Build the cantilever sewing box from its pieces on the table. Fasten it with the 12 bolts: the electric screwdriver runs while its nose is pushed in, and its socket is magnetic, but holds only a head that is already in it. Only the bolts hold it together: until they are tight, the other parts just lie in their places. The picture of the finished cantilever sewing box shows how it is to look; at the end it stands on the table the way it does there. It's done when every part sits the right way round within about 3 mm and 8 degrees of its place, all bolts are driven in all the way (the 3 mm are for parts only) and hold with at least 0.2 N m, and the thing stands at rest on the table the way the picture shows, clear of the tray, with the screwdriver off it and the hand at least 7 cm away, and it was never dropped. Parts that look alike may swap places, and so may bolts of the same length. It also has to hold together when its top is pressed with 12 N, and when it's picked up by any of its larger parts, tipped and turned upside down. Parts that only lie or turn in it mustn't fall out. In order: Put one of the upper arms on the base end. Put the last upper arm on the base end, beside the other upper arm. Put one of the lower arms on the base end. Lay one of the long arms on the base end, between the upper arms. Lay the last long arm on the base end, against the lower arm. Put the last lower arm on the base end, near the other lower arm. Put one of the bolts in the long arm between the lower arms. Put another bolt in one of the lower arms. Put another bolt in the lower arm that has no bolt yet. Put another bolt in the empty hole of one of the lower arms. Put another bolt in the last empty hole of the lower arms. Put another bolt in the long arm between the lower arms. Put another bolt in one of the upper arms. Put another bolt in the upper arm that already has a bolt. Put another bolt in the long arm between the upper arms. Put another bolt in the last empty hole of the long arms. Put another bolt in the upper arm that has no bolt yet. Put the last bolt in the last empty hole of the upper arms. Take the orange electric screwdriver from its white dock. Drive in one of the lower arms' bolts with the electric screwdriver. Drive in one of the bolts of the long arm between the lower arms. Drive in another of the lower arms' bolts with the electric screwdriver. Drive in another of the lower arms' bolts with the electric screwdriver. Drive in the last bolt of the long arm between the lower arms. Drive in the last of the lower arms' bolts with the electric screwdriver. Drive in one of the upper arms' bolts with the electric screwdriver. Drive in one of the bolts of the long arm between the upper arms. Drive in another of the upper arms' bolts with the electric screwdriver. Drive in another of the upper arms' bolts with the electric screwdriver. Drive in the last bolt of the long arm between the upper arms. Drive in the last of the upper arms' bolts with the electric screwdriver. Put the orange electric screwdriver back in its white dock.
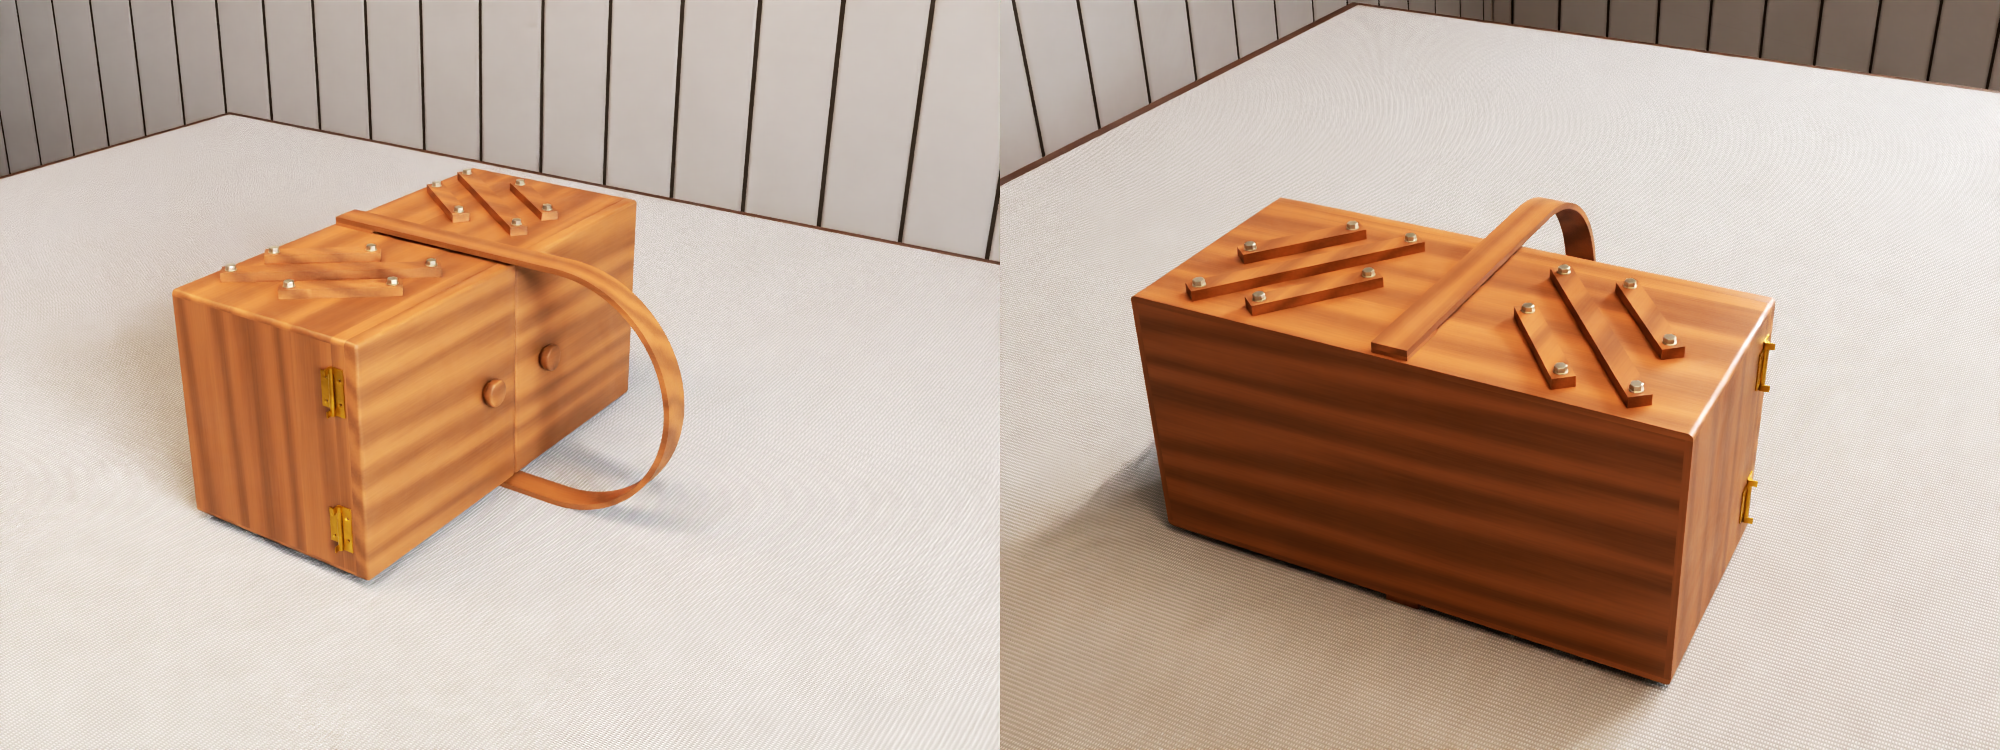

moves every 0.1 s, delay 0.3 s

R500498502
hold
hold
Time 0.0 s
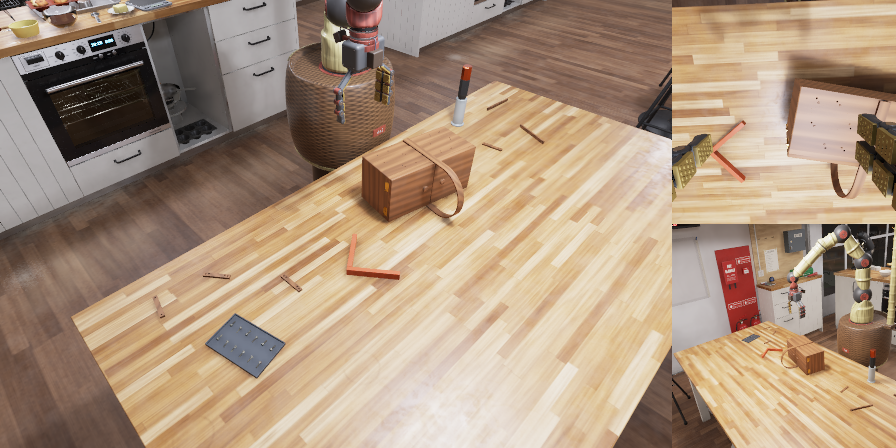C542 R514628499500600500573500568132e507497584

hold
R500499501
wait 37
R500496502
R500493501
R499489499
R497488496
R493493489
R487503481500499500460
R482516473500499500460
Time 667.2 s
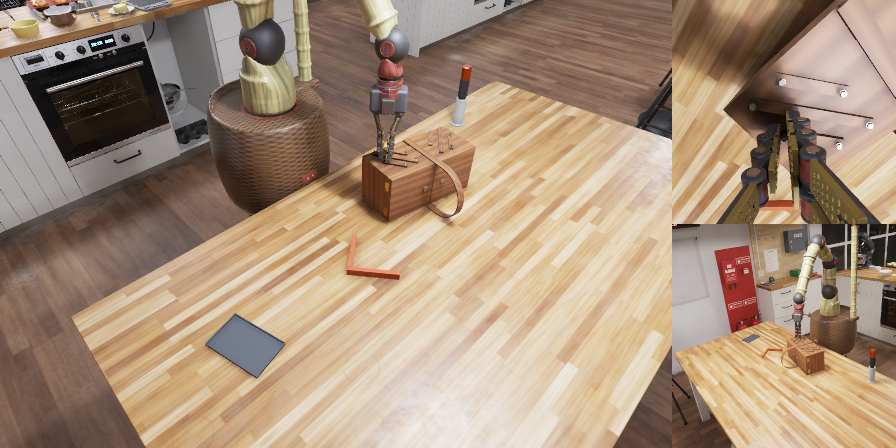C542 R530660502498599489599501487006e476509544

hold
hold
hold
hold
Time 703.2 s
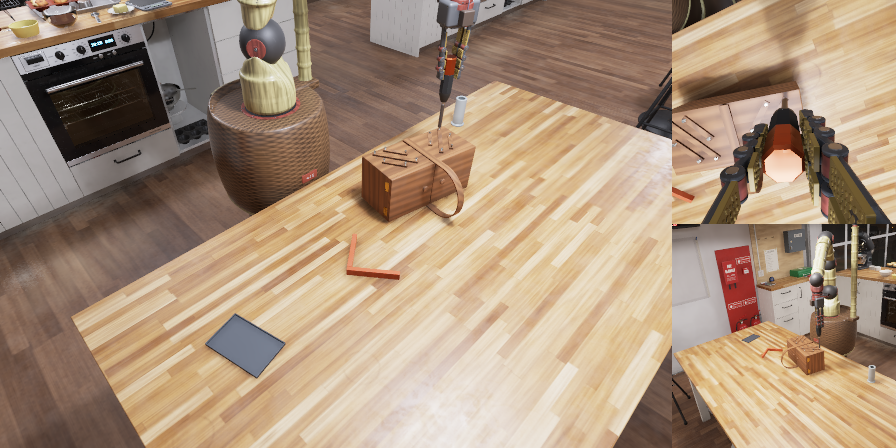C542 R574620541499600500592501538032e482505557

hold
hold
hold
hold
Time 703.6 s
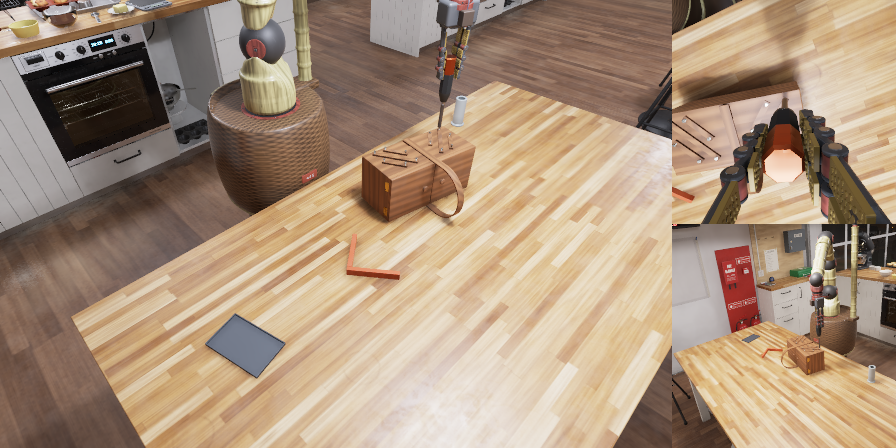C542 R573620541499600500592501538032e482505557

hold
hold
R497504499
hold
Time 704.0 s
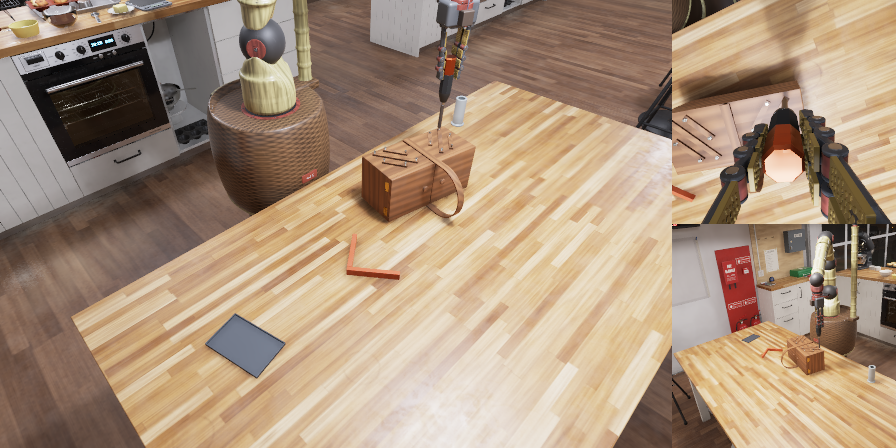C542 R573620541499600500592501538032e482505557

hold
R498503500
hold
hold
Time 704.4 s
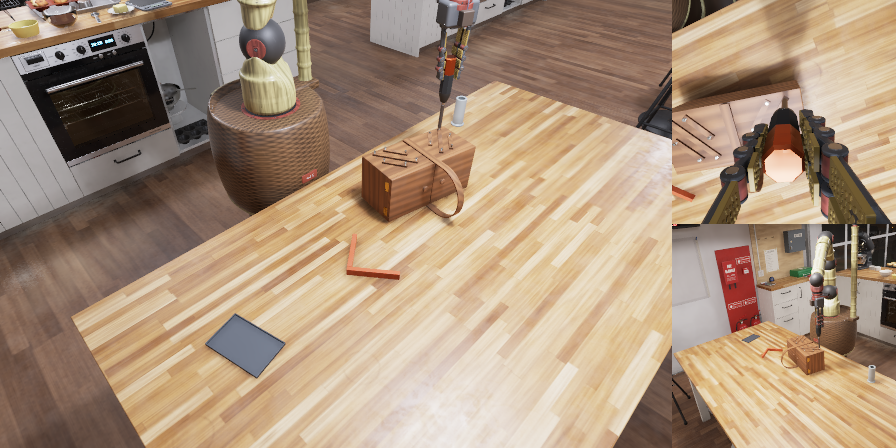C542 R573620541499600500592501538032e482505557

hold
hold
hold
hold
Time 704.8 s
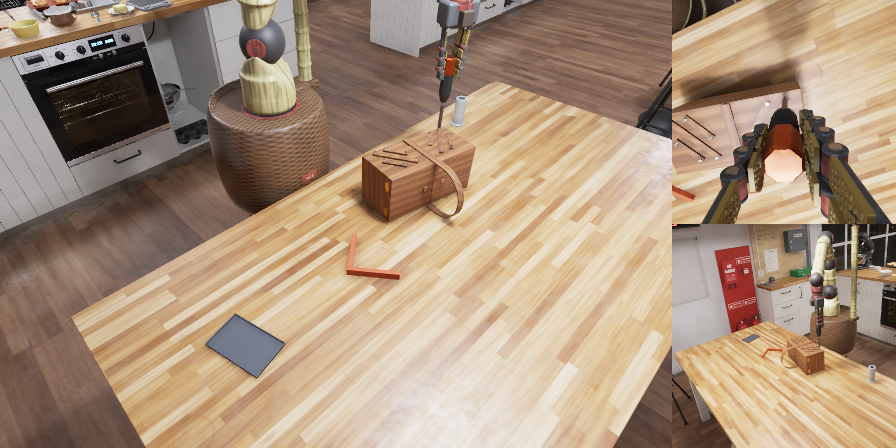C542 R573620541498600500592502538032e482505557

hold
hold
hold
hold
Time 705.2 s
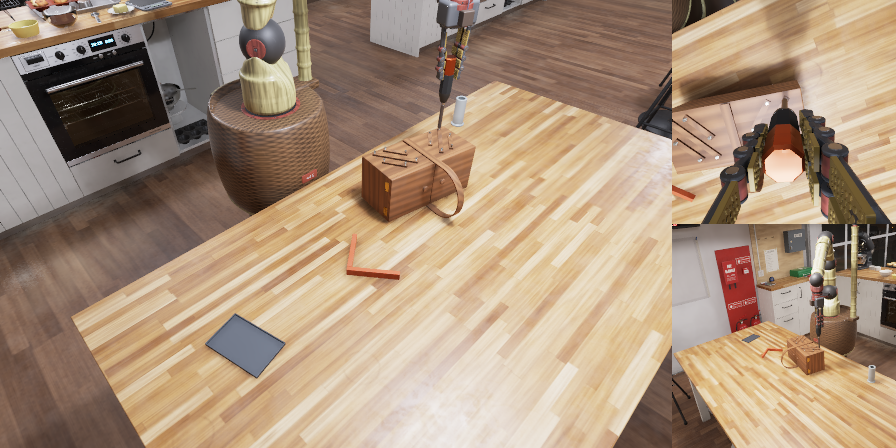C542 R573620541498600500592502538032e482505557

hold
hold
hold
hold
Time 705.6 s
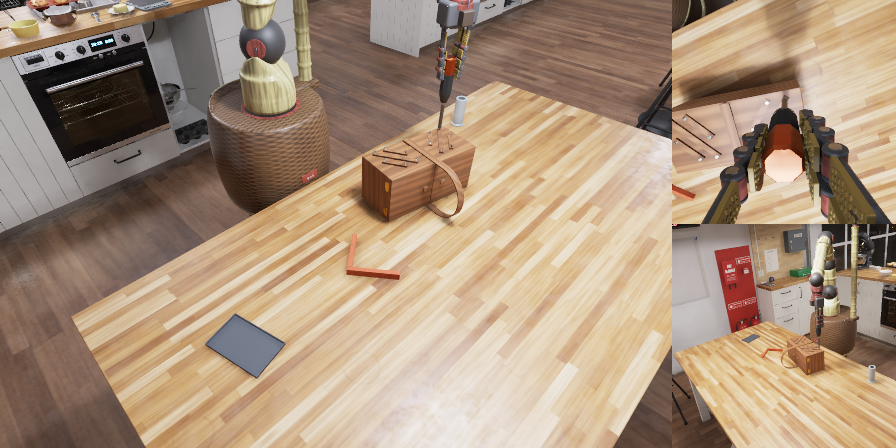C542 R573620541498600499592502538032e482505557

hold
hold
hold
hold
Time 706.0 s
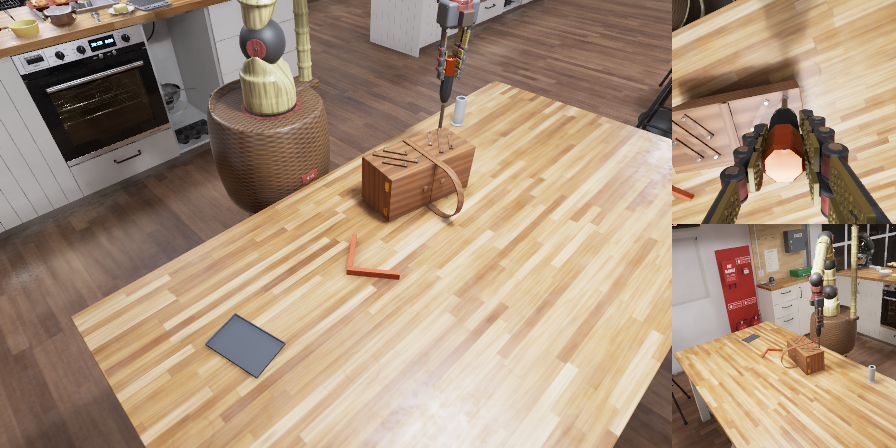C542 R573620541499600499592502538032e482505557

hold
hold
hold
hold
